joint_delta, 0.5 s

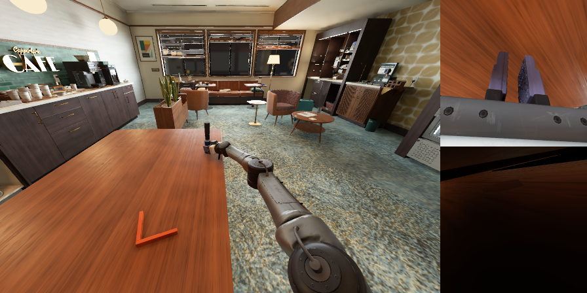R joints 55 73 -59 29 152 -19 111, 505 -913 38, 84 -45 -30, 47 88 0, 40. L joints 109 34 -109 62 108 -89 86, 660 302 140, 0 0 -100, -87 50 0, 17. Torso joints 113. Base. Head -74 29. Camera 185 -87 529, 24 -84 -48, -96 -27 0

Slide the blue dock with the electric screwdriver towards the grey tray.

R515501494497489498507461 L499498500499500501501500 B500500500
